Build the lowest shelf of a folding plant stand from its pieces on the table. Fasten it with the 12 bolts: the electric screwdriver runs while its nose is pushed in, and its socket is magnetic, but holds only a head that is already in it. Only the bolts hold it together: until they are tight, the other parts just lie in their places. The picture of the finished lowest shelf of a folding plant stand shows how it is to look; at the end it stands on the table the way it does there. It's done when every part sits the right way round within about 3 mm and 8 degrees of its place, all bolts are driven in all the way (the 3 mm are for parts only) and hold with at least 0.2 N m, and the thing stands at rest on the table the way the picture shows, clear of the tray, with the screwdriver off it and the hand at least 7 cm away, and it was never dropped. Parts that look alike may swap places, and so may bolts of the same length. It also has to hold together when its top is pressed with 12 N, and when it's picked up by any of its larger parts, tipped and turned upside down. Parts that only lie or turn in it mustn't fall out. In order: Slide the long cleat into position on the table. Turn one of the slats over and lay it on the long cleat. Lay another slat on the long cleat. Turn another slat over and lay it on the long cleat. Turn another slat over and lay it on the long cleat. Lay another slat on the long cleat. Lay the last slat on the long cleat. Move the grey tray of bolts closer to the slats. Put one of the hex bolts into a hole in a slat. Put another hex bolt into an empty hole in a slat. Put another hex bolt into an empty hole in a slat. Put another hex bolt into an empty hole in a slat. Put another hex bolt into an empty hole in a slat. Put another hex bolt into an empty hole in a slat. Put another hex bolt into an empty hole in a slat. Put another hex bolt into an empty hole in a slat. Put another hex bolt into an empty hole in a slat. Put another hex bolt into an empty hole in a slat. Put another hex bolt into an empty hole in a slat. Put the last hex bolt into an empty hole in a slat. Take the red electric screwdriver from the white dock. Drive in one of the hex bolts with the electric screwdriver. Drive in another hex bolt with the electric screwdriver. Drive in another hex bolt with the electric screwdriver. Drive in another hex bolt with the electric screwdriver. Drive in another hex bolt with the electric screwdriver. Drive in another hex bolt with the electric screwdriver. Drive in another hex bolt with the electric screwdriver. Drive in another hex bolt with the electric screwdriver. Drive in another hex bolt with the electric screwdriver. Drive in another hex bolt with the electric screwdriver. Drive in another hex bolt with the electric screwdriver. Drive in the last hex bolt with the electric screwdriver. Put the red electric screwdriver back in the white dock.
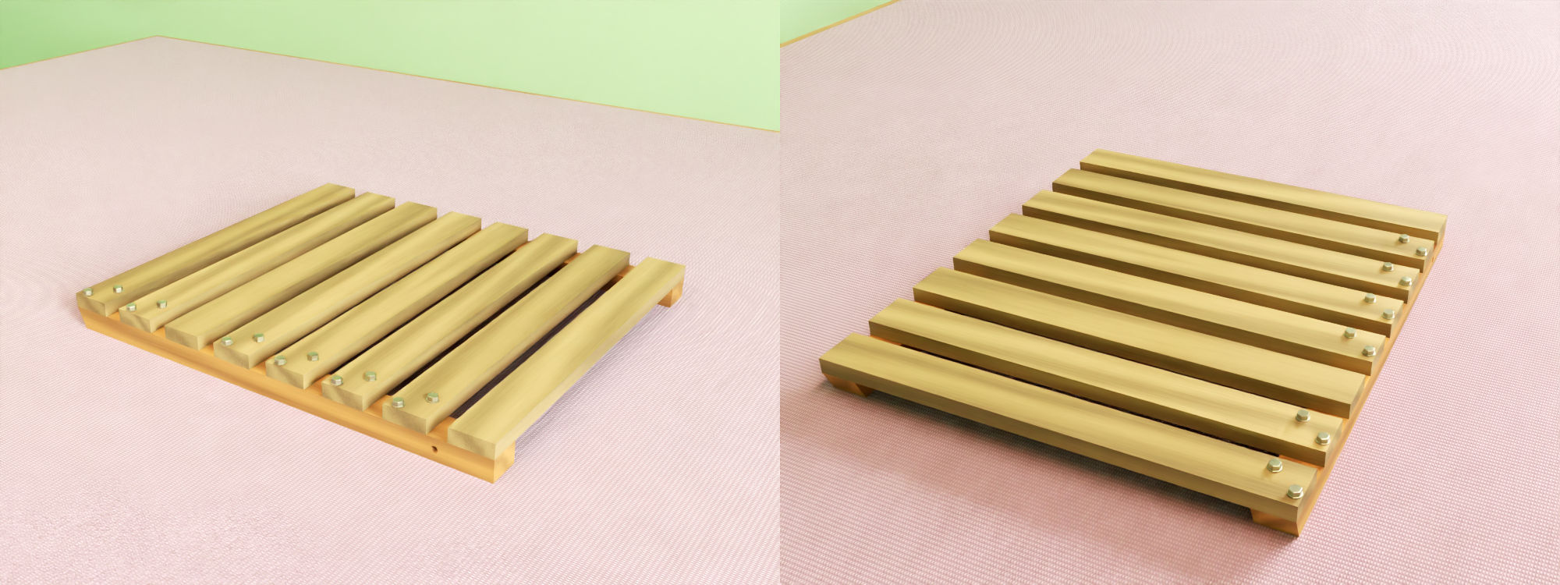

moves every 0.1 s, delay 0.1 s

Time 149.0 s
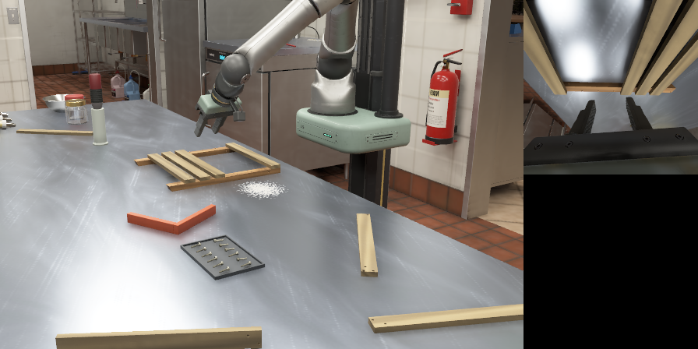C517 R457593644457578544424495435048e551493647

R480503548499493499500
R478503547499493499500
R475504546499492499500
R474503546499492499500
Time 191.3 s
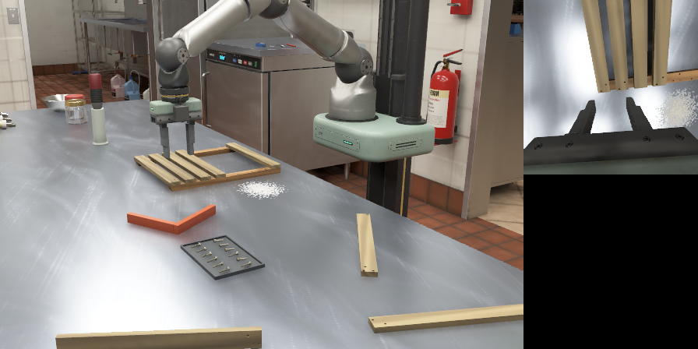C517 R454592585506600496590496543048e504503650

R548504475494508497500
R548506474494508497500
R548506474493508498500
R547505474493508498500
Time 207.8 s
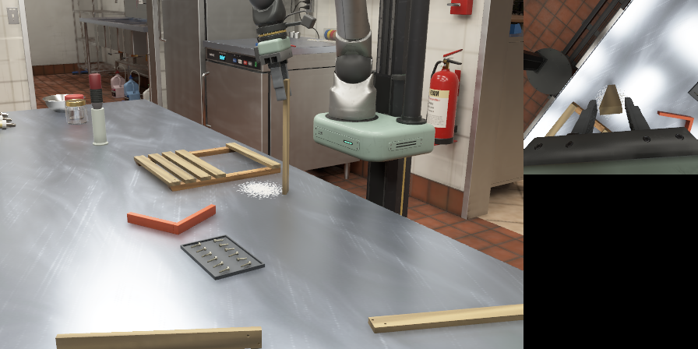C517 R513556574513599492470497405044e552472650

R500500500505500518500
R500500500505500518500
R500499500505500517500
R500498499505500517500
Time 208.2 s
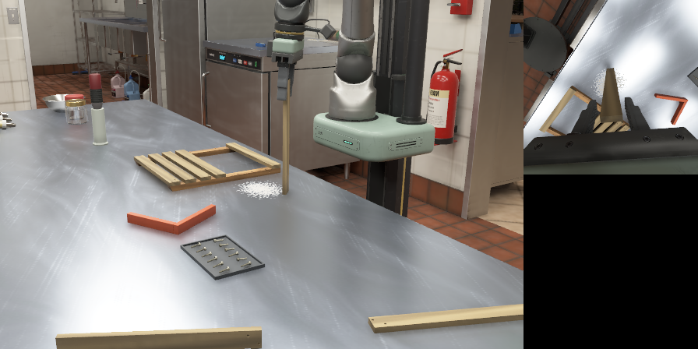C517 R512557574487599500471496404044e562471650

R500499499505500518500
R500499500505500518500
R499499500505500518500
R500499500505500517500
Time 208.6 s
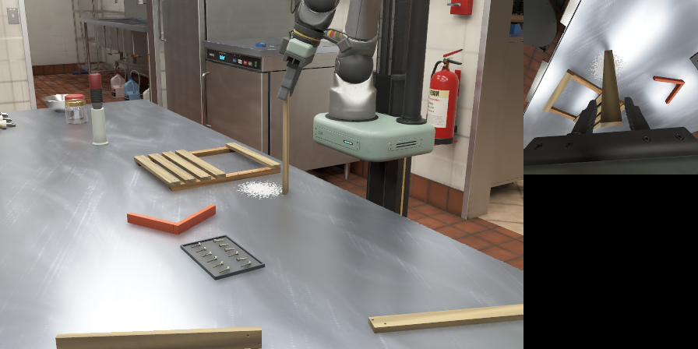C517 R512556574461592507472495404044e571472648

R500499500505500517500
R500499500505500518500
R500499500505500518500
R500498500505500518500
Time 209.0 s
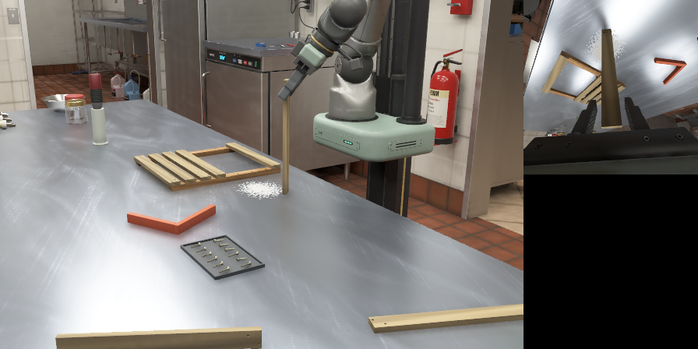C517 R512556574438578513473495404044e580475645

R500499500505500517500
R500499500505500517500
R500498500505500518500
R500498500505500518500
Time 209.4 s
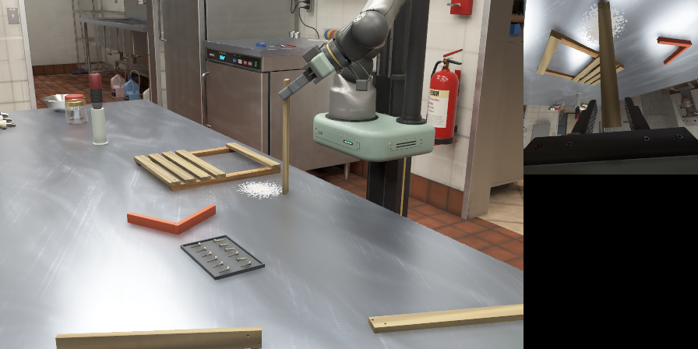C517 R511556574420557518474495403044e590481640

R500499500504500517500
R500498500504500517500
R501498500505500518500
R501498500505500518500
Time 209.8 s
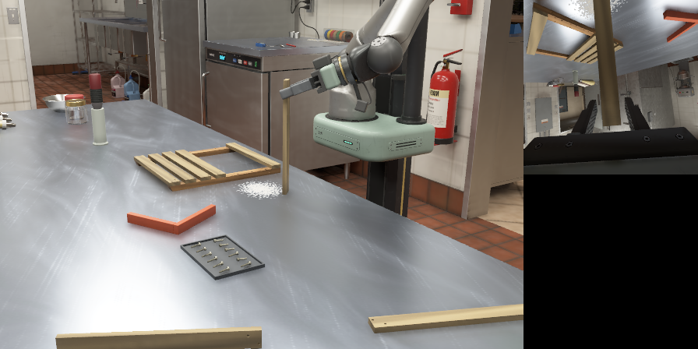C517 R510555574408533521476495403044e600490635

R500498500505500517500
R501498500505500516500
R501499500504500514500
R501500500503499511500
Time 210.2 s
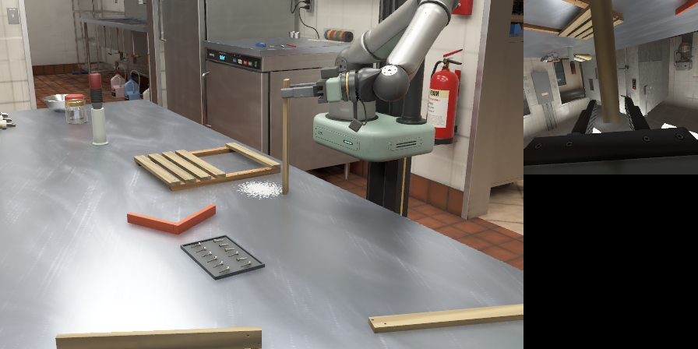C517 R510554574403507523477496403044e609502630

R500500500502499507500
hold
hold
hold
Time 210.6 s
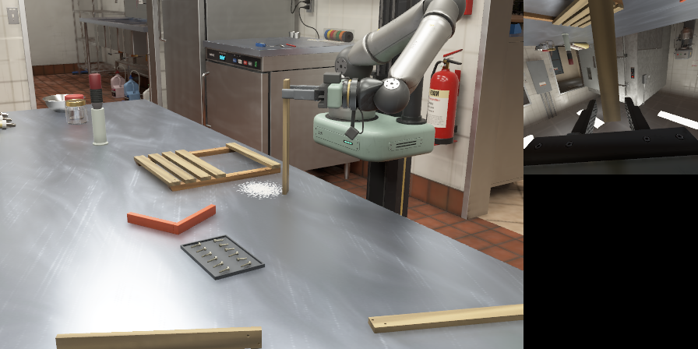C517 R510554574402498522478497403044e612507628

R500500500
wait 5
R500500500500500500460
R500500500500500500460
R500500500500500500462
hold
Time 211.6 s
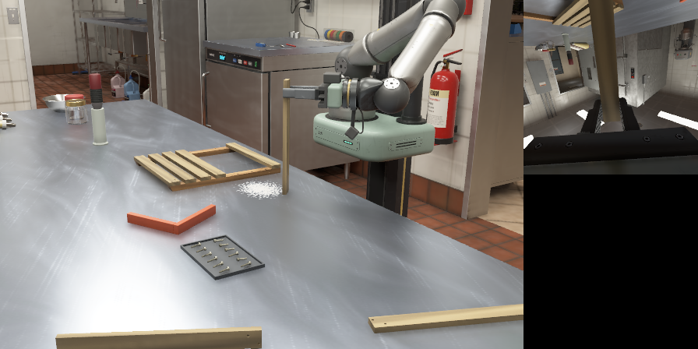C517 R510554574402499522478497403026e612507628

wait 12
R500497500
R500489500
R497480503499501499500
R491477511498504494500
R485479519497506490500
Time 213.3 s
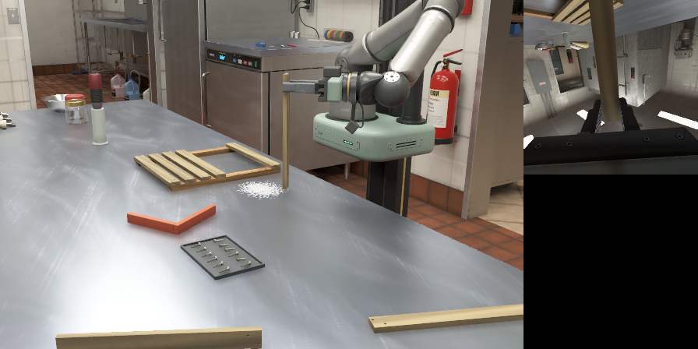C517 R510550575403499523477496403026e612504629

R480486524495507487500
R479495526494508485500
R478503527494508485500
R479508527494508485500
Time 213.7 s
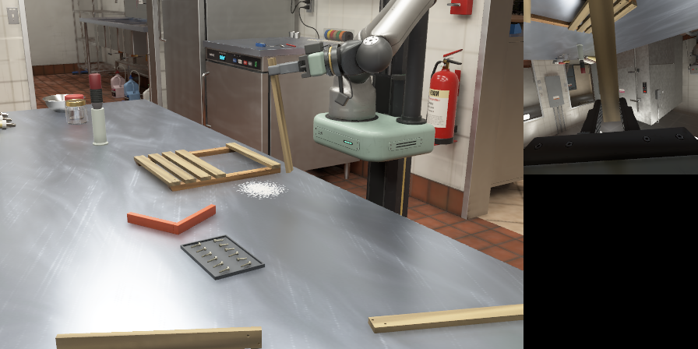C517 R502543585407519532467495406026e602490635

R479511528493508485500
R479512528492508485500
R479515528492508485500
R479517528492508485500
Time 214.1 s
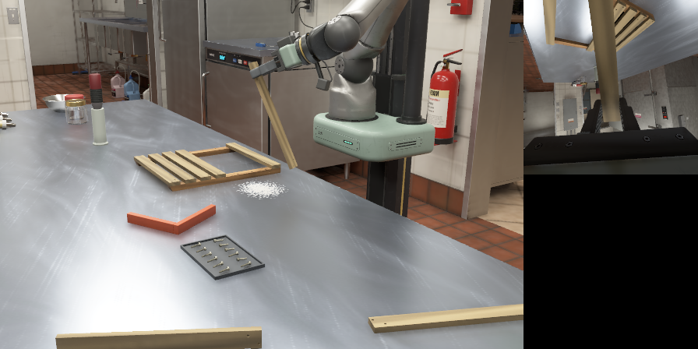C517 R492548597419543539454494411026e590481640

R478518528491508486500
R478520529491508487500
R479523528490508487500
R480525527490508487500
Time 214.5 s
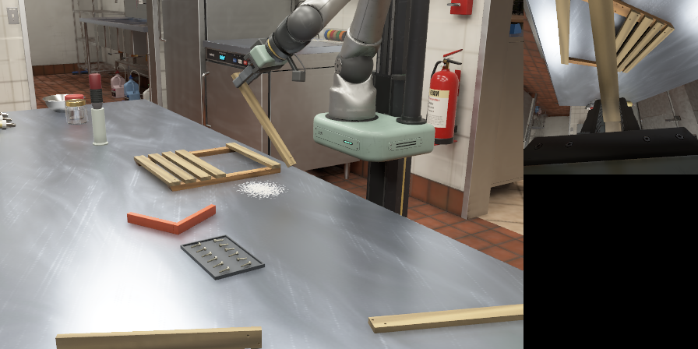C517 R483556609435564541442495418026e578475644

R479525527489508487500
R479526526489508487500
R479528527488508488500
R479529527488508488500
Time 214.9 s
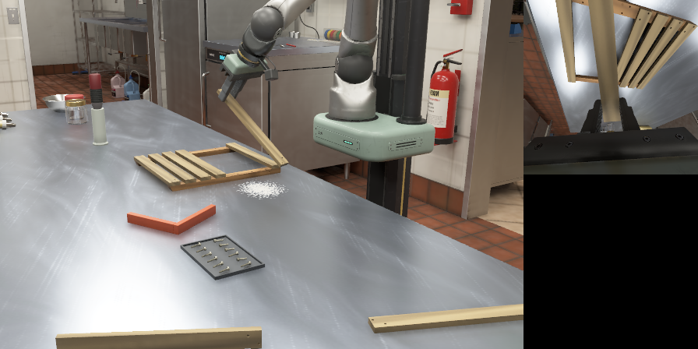C517 R473567621455582537431495427026e564473647

R479529528488508488500
R479530528487508489500
R479531527487508490500
R479531527487508490500
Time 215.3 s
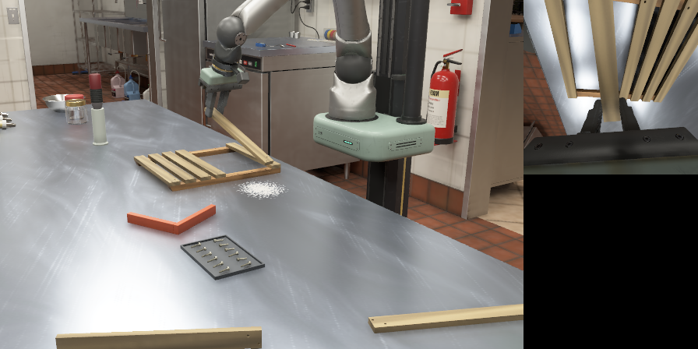C517 R465579632472592527423495436026e547473651

R479531526487508491500
R479529525487507492500
R483526520489506493500
R487522514492505495500
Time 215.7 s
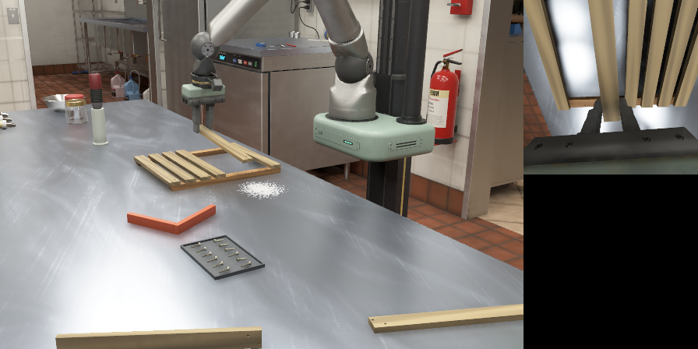C517 R454594645490599508415496448026e528477657

R493519508495503497500
R497517505497501498500
R499515502
R499512501
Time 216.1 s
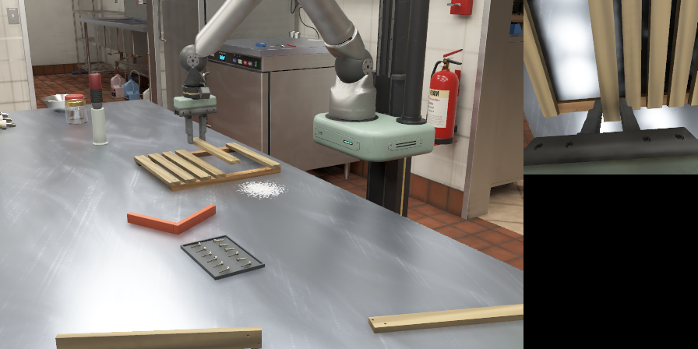C517 R450602649496600500412497453026e518482661

R500507500
hold
hold
hold
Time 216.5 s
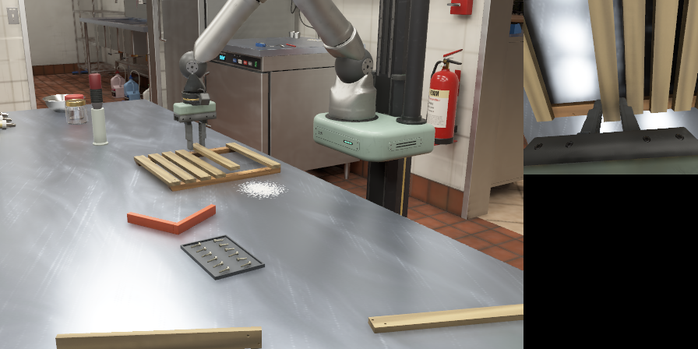C517 R450606650496600499412497453026e516483660

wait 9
R500501499
R501502499501500500500
R501504499
R500505500
R499504500
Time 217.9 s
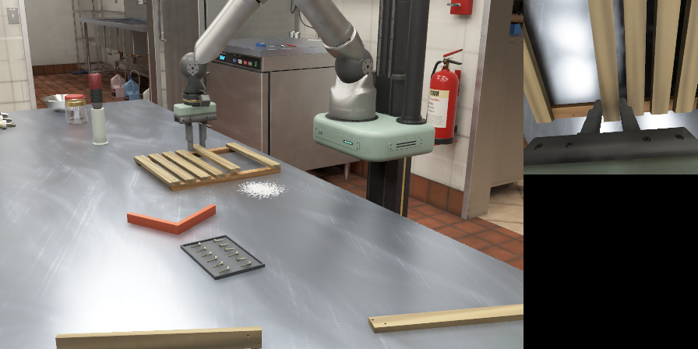C517 R450607649496600501412497453026e516484659

R500503500
R500502500
R500502500
R500502500
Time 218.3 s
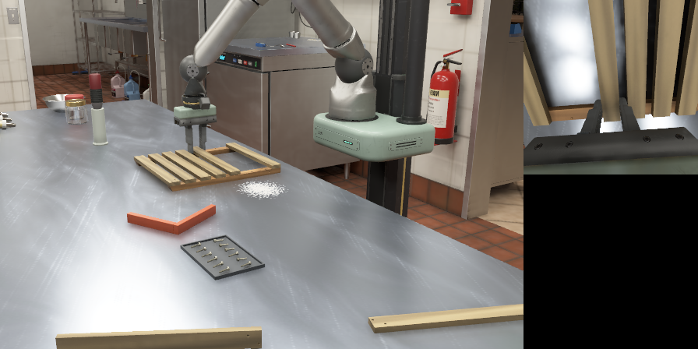C517 R450609650496600501412497453026e515485659

R501502500
R501502500
hold
R500501500
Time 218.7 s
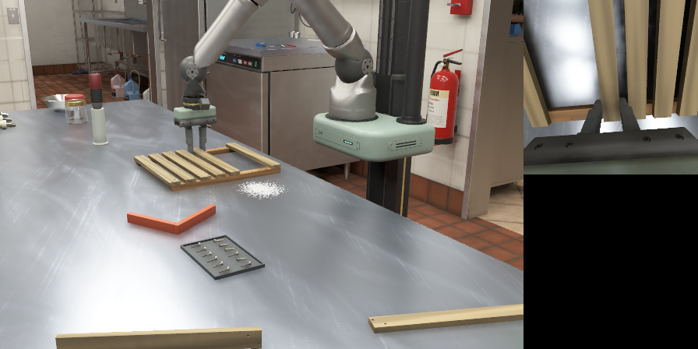C517 R450609650497600500412497453026e515485659

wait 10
R500501500501500500515
hold
R499501500501500501487
hold
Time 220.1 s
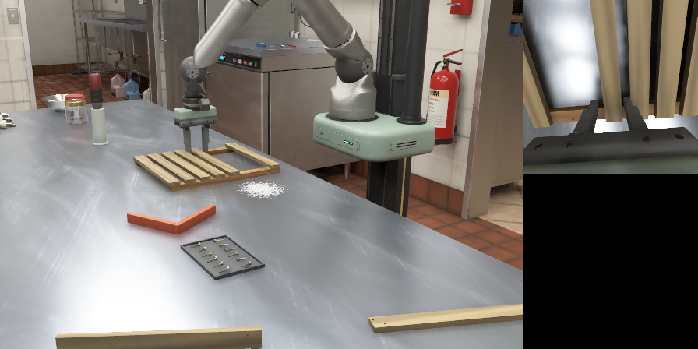C517 R450609650497600500412497453039e515485659

hold
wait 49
R501500500500500500505
hold
R500499500500500500497
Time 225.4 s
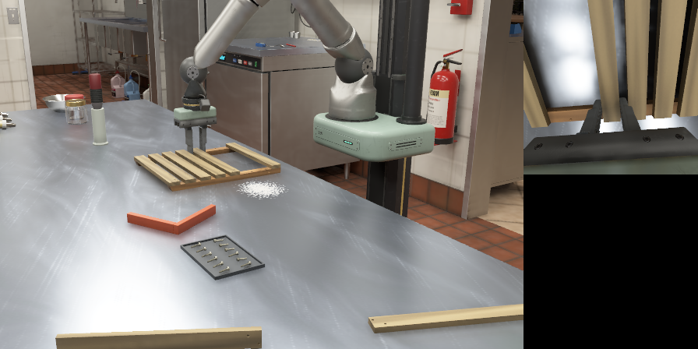C517 R450610650496600501412497453032e515485659

R500493500
R500486500
R500479500
R500476500
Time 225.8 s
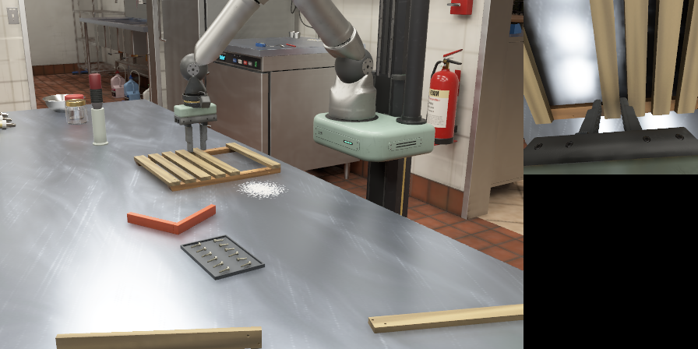C517 R450606650496600501412497453029e516484659

R500477500
R499481499
R500489499
R500497500
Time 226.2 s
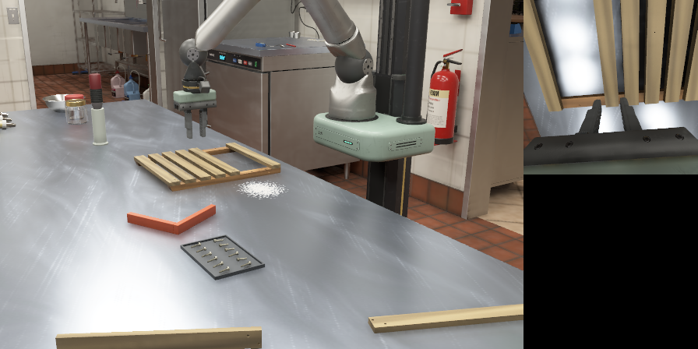C517 R450597649496600501412497453029e521479661

hold
hold
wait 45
B500501500
B500506500
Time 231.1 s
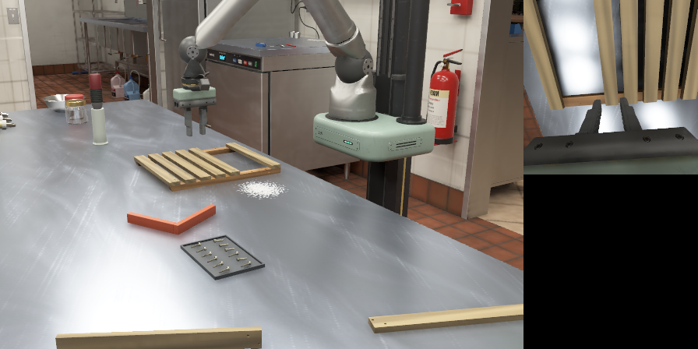C517 R450596649496600501412497453029e521479661

B500516500
B500527500
B500536500
B500544500
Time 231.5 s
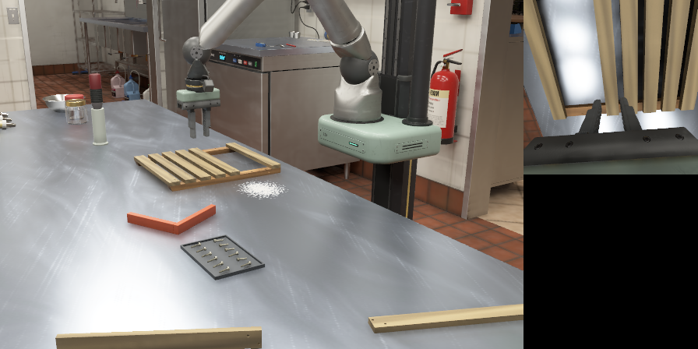C517 R454596642496600501412497453029e524479656

B500551500
B500558500
B500562499
B500565499
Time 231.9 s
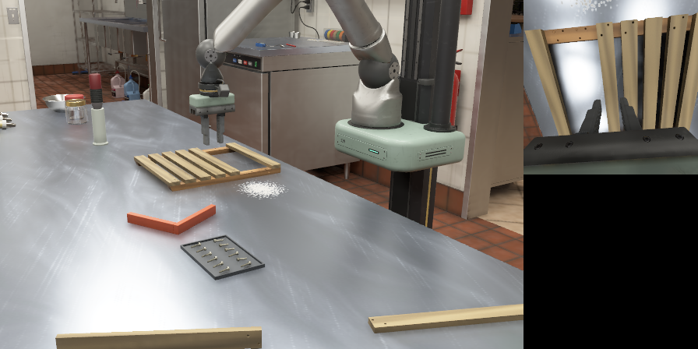C517 R466596622496600501412497453029e536479637

B500566500
B500566500
B500565500
B499562500
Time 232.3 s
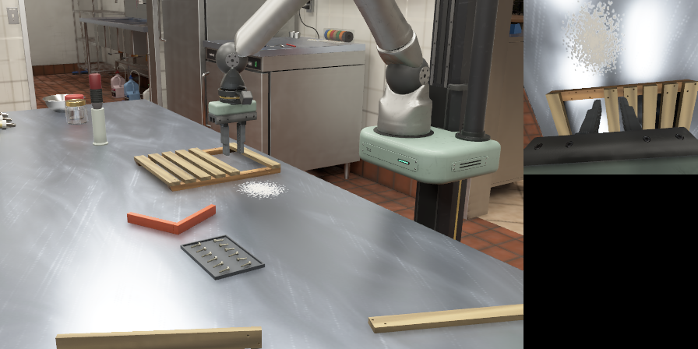C517 R481596596496600501412497453029e550479611

B499557500
B500551500
B500544499
B500535499
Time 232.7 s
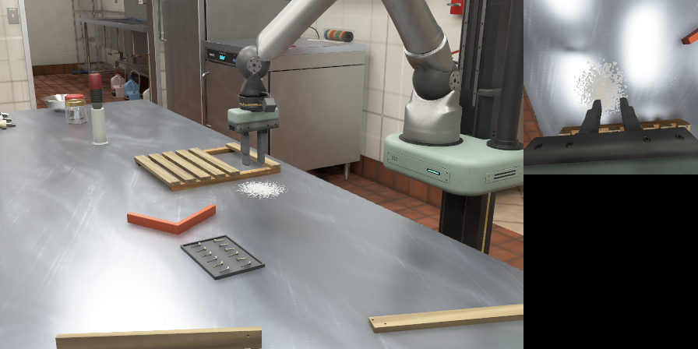C517 R493596575496600501412497453029e563479589

B500526500
B500517500
hold
hold
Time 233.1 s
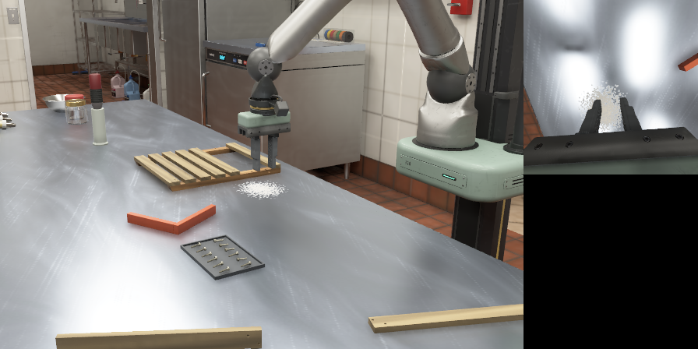C517 R498596566496600501412497453029e569479578

hold
hold
hold
hold
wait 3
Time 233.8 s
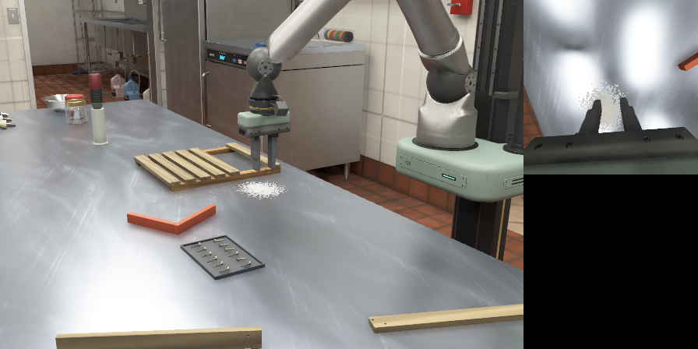C517 R498596567496600501412497453029e569479578

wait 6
R500500500500500500519
R503500496500499500500
R508501489501497501500
R515501480502495502500
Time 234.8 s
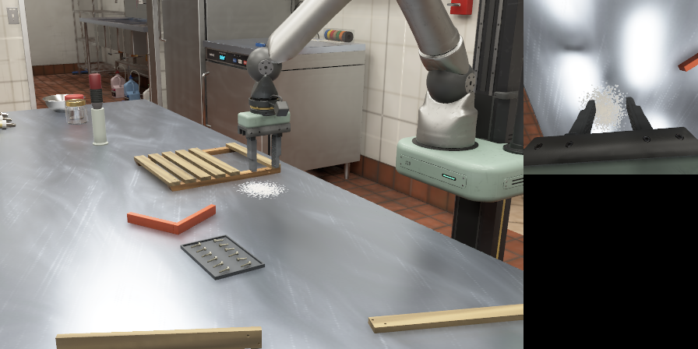C517 R498596566496600501412497453048e570479578

R520501471503493502500
R524502466503491502500
R527502463503490502500
R529502462504489503500
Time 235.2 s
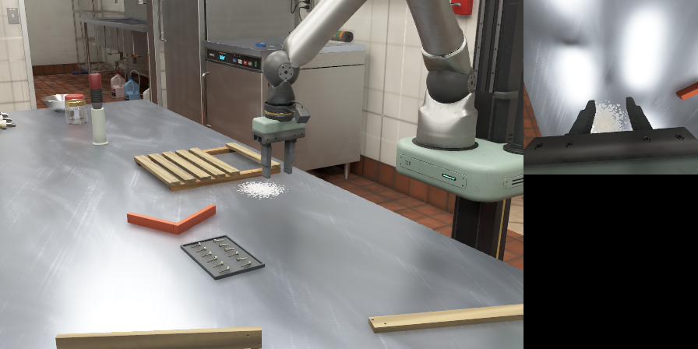C517 R507597554493600504418496444048e576478573

R530503461504489503500
R530503461503490503500
R529502461503490503500
R529502460503489503500
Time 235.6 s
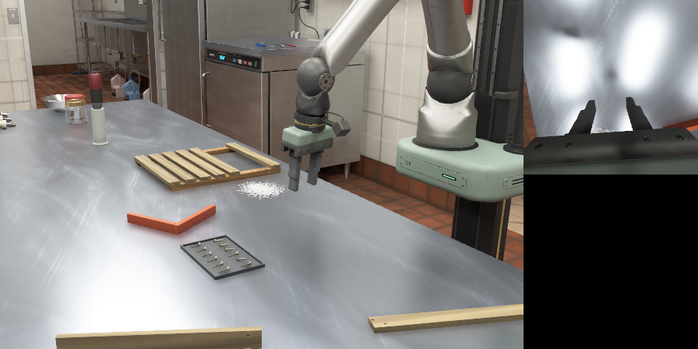C517 R521598537487599508428496431048e587478565

R529503460503489504500
R529503460503489504500
R530502460502490504500
R530502459502490504500
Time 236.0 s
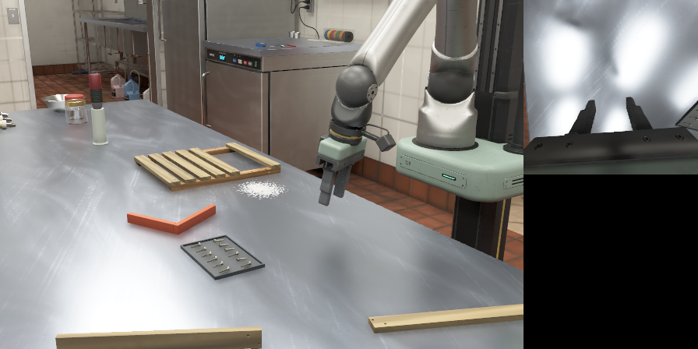C517 R534599519480598510441496419048e597480557

R530502459502489504500
R529502458502489504500
R530500458502489504500
R530500459502489504500
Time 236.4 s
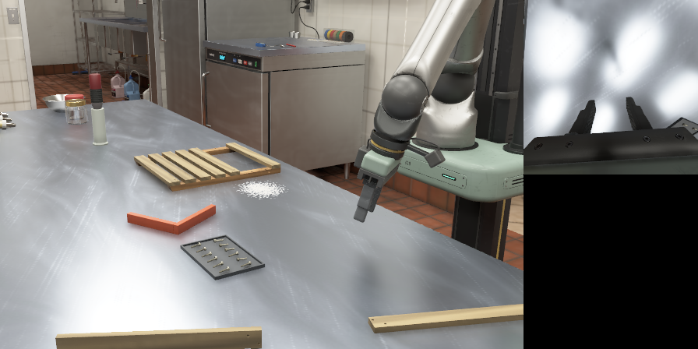C517 R548600500473596509455496411048e608484550

R530500460501490504500
R530500460501490504500
R530501460501489505500
R529501459501489505500
